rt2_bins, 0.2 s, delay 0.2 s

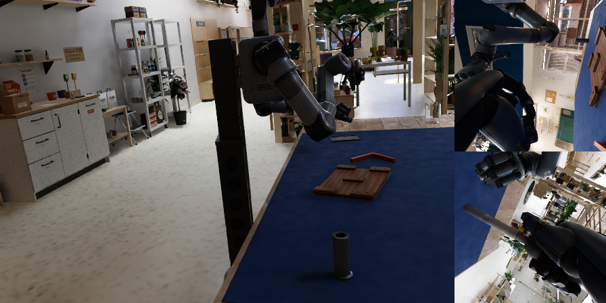R 498 142 364, 94 18 -30, -22 97 -11, 0, tips 68 95 79, 23 31 74, 6 27 63, -12 25 62. L 436 242 166, 60 -68 -42, 36 70 -61, 0, tips 17 -41 107, 24 -52 109, 6 -44 68, -13 -41 60. Base. Camera 38 -1691 576, -10 96 -25, 99 7 -11

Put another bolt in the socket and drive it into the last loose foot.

0 128 128 124 128 128 129 255 128 128 128 128 128 128 128 128 128 128 128 128 130 101 141 119 104 119 254 128 128 128 128 128 128 128 128 128 128 128 128 128 128 128
